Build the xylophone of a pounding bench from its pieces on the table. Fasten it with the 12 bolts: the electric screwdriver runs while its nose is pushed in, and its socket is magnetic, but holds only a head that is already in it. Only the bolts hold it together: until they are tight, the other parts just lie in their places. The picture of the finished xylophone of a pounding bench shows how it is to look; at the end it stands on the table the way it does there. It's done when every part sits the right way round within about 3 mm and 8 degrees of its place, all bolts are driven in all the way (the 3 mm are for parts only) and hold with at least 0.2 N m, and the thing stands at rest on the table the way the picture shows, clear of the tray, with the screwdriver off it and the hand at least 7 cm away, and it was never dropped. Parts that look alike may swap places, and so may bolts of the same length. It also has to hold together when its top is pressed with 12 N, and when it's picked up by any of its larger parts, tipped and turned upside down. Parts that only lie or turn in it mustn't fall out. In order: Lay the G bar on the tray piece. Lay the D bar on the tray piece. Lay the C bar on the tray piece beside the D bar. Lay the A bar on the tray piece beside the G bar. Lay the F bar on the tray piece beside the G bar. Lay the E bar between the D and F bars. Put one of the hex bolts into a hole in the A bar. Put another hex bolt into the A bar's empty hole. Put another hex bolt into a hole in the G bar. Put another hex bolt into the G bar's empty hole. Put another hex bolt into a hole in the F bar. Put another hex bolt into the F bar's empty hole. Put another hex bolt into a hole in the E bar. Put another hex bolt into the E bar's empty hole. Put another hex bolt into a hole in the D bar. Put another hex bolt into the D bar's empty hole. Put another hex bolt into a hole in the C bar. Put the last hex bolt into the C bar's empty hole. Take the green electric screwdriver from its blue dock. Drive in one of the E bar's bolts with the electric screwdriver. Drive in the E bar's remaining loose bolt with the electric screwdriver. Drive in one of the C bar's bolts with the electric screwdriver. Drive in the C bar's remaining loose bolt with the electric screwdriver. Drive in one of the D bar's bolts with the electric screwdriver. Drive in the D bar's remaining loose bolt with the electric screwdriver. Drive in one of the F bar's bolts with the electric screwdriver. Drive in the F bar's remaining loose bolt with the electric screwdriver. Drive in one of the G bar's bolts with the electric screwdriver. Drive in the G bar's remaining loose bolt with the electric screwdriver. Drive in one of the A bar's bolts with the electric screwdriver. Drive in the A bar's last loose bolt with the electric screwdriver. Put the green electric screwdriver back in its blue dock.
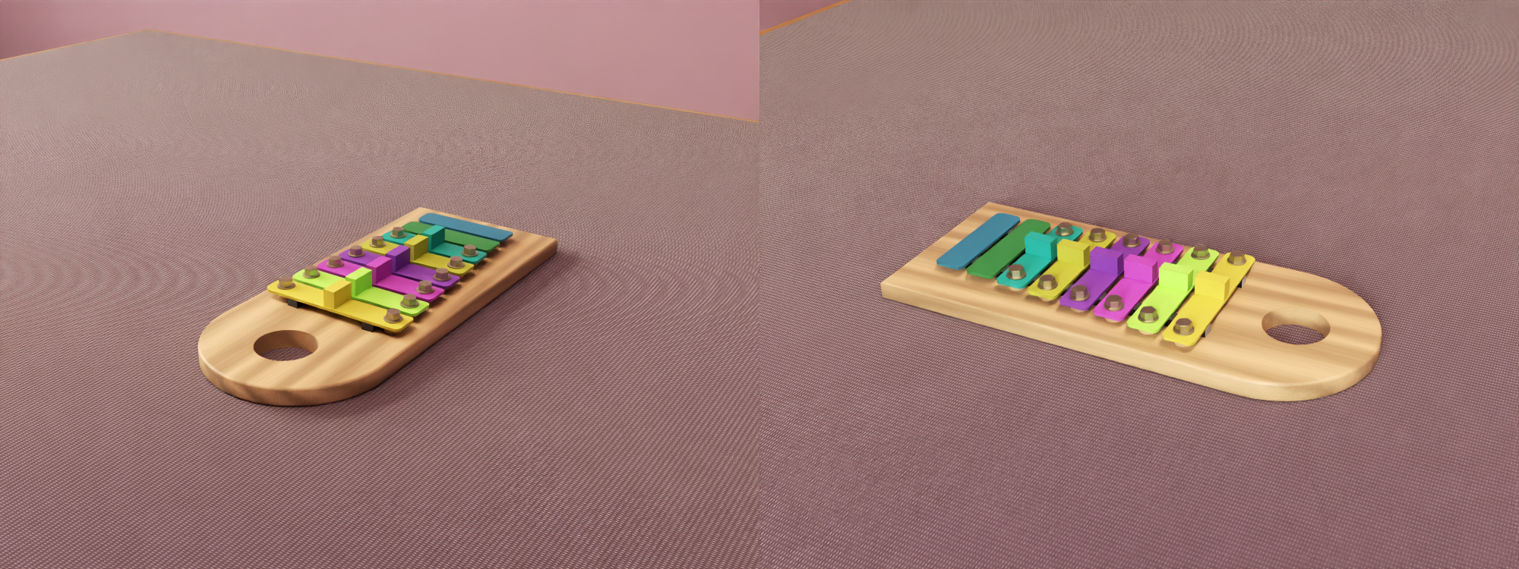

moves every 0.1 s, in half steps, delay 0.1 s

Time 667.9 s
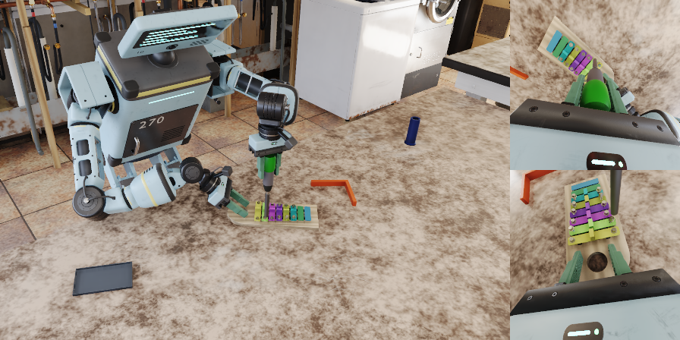C531 R498718555577563496495500400048e383704540 L512677543500600500410500456038e523647615

hold
hold
hold
hold
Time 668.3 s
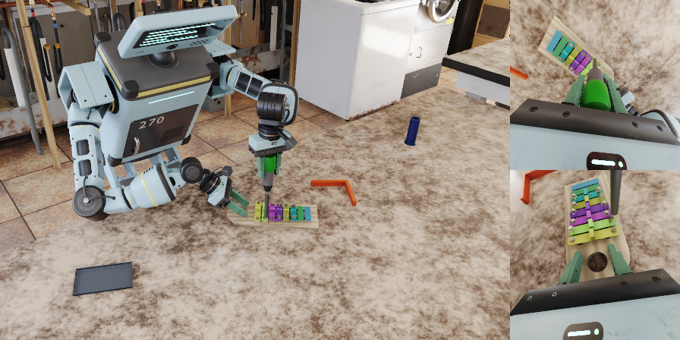C531 R498718555577563496495500400048e383704540 L512677543500600500410500456038e523647615

hold
hold
hold
hold
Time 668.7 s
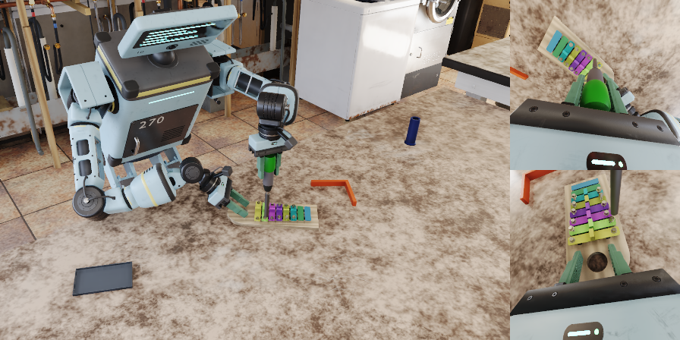C531 R498718555577563496495500400048e383704540 L512677543500600500410500456038e523647615

hold
hold
hold
hold
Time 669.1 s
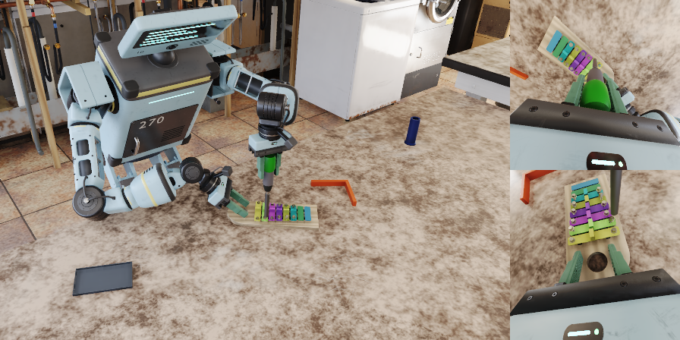C531 R498718555577563496495500400048e383704540 L512677543500600500410500456038e523647615

hold
hold
hold
hold
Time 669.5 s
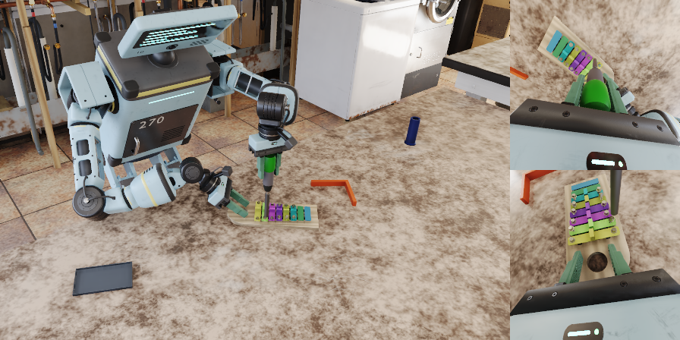C531 R498718555577563496495500400048e383704540 L512677543500600500410500456038e523647615

hold
hold
hold
hold
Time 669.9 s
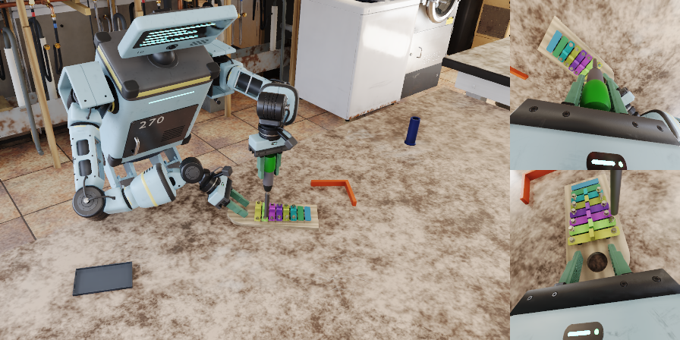C531 R498718555577563496495500400048e383704540 L512677543500600500410500456038e523647615

hold
hold
hold
hold
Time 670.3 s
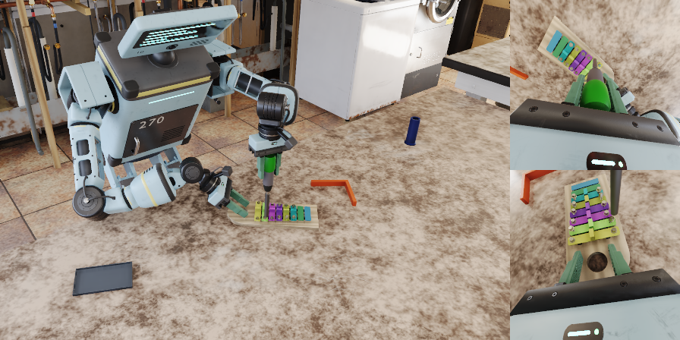C531 R498718555577563496495500400048e383704540 L512677543500600500410500456038e523647615

hold
hold
hold
hold
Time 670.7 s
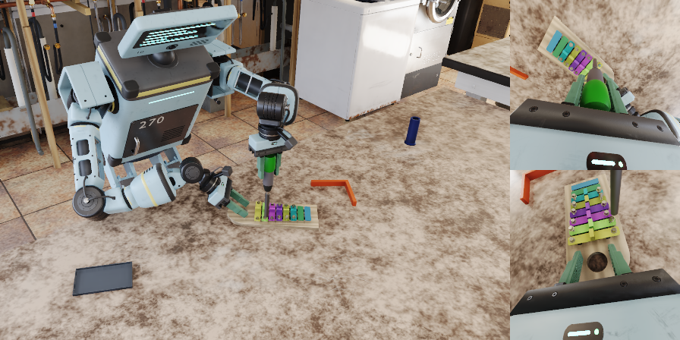C531 R498718555577563496495500400048e383704540 L512677543500600500410500456038e523647615

hold
hold
hold
hold
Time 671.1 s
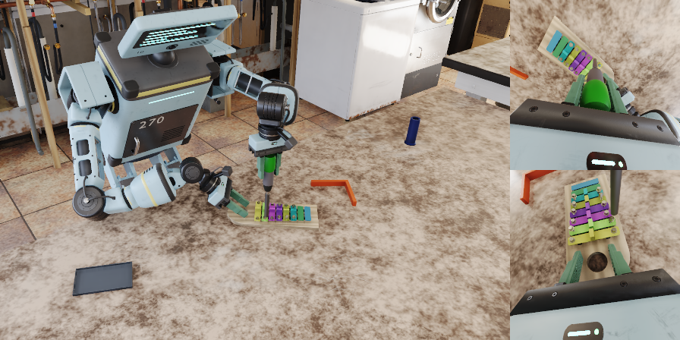C531 R498718555577563496495500400048e383704540 L512677543500600500410500456038e523647615

hold
hold
L498500498504502501500
L497500491510510500500
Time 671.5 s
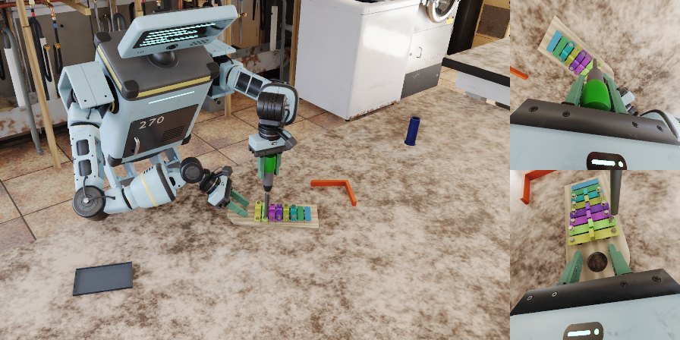C531 R498718555577563496495500400047e383704540 L512677543500600501410500457038e523647614

L496502485514518500500
L495502483514520500500
L495502483514520500500
L495502483514520500500
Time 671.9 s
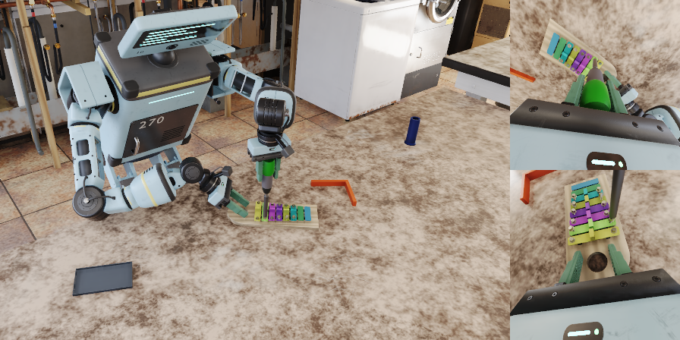C531 R498718555577563496495500400047e383704540 L511678540500599512405503470038e514643607

L496502485512518500500
L497504491506510499500
L500502498
L502506502
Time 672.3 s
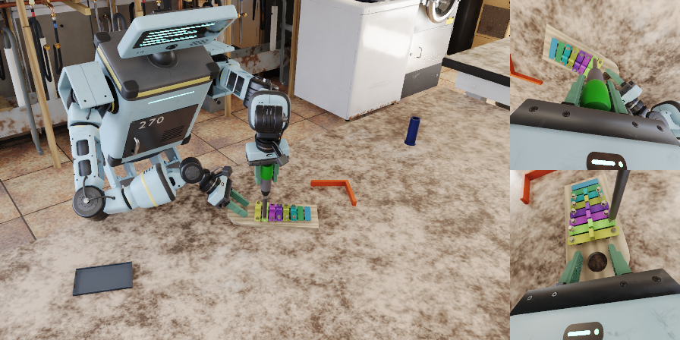C531 R497718555577563496495500400047e383704540 L511679538501598517403505478038e507641603

L502506502500504500500
L500504500502518502500
L500502500501528504500
L500502500499532506500
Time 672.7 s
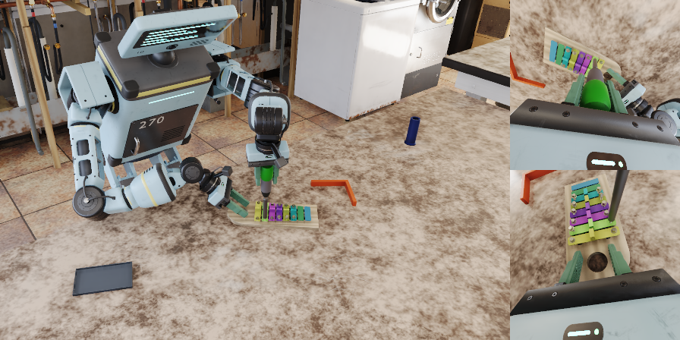C531 R497718555577563496495500400048e383704540 L511680538502598518401503490038e507642604

L500502500499526506500
L500502500499514504500
L500502498
hold
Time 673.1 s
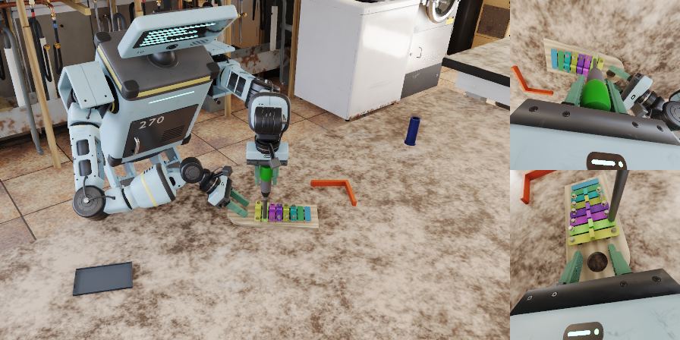C531 R497718555577563496495500400048e383704540 L511680538501598517400501502038e507642604

hold
L500502500500500500500e498518498
hold
hold
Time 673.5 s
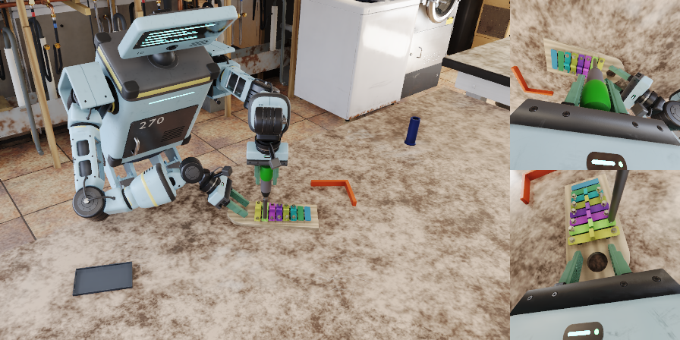C531 R497718555577563496495500400048e383704540 L511680538502598518400501502038e507644603

hold
L501502506494500501500
L502502514487500502500
L503502521485500504500
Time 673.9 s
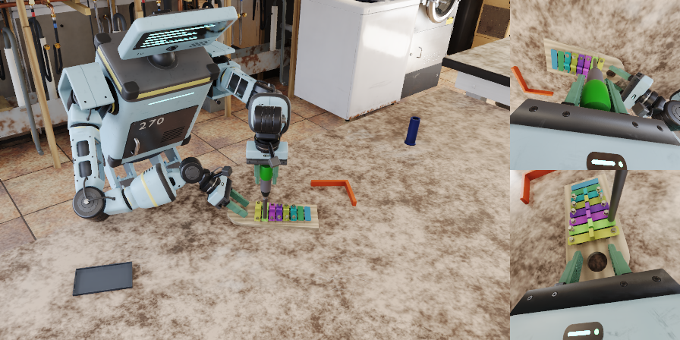C531 R497718555577563496495500400047e383704540 L511680540501599514400501502038e512647606

R500510500 L503504521484500501500
L502504523484500501500
L503504521486498502500
L504508515489498502500
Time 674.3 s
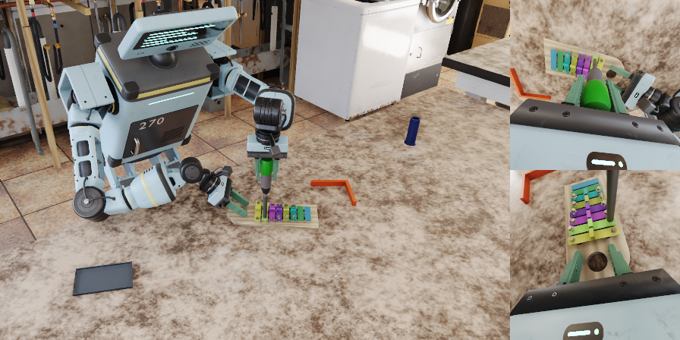C531 R497718555577563496495500400047e383704540 L511680544501600502400501502038e522653614

L501514504
L500514500
L500512498
hold
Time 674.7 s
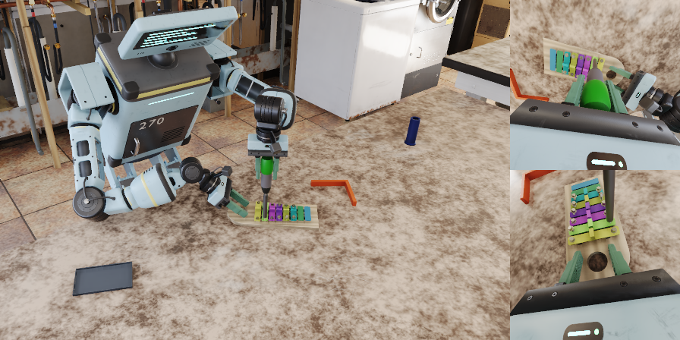C531 R497718555577563496495500400047e383704540 L511681545501600500400501502038e524654616

hold
L500512498
hold
hold
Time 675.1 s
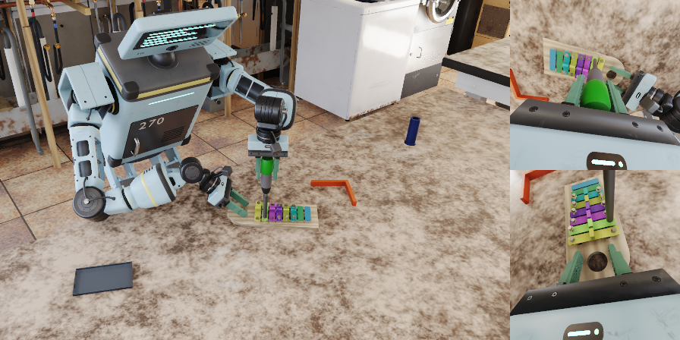C531 R497718555577563496495500400047e383704540 L511681545500600500400500501038e524654616

L500512500
hold
hold
L500512498
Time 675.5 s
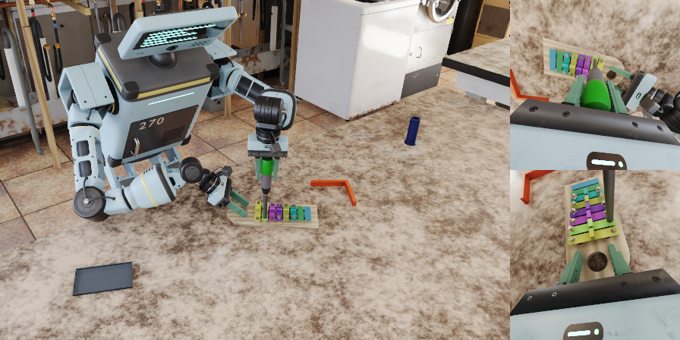C531 R497718555577563496495500400047e383704540 L511681545501600499400501502038e524655616

hold
L500512498
hold
L500512498
